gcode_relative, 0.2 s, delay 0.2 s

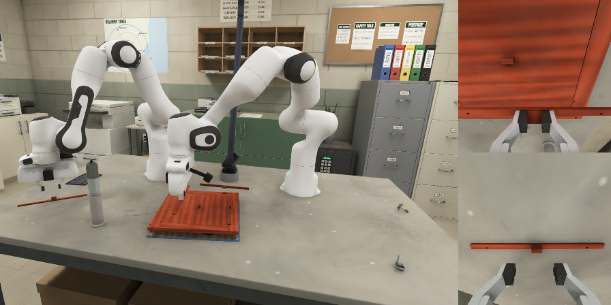R 451 -651 60, 0 0 -100, -67 75 -1, 48. L 468 -74 105, -1 0 -100, 99 17 -1, 17. Camera 1290 263 494, -95 -20 -25, -21 98 3

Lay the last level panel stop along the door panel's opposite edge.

T2 G91 G1 X-10.2 Y-18.4 Z-12.9 A0.0 B0.0 C0.0 S0.0
